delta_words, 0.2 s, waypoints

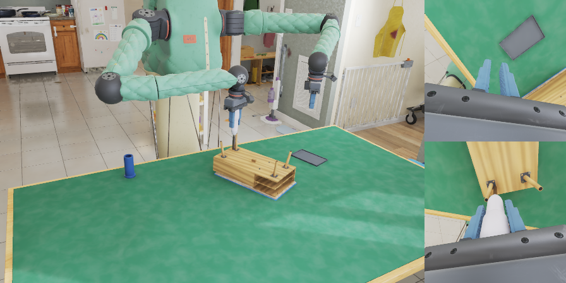R 111 563 1424, 0 100 1, -62 1 -78, 35. L 488 534 1611, 0 100 0, -21 0 -98, 17. Base. Camera 766, 1 42 91, 100 -2 0

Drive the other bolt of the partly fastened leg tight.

R left 1 down 6 tipaway 0 close 34 L right 0 B500500500
